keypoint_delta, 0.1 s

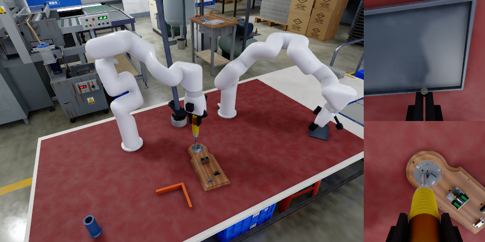R 29 642 860, 1 100 -1, 84 -1 -55, 34. L 710 812 974, -24 95 20, -61 1 -80, 2. Camera 858, -3 60 80, 100 6 0

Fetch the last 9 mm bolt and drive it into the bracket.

R500499500511501493489501507 L500495500503500504497500496
